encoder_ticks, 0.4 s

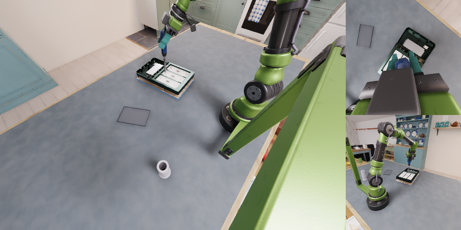R joints 21 15 14 99 15 59 -92, 476 27 226, 36 42 -83, 78 -63 3, 31. Camera 27 448 533, 36 -41 -84, -75 -67 0
2290,2224,2212,3174,2222,2723,998,31

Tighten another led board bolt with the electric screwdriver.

2290,2214,2210,3156,2205,2753,1004,0
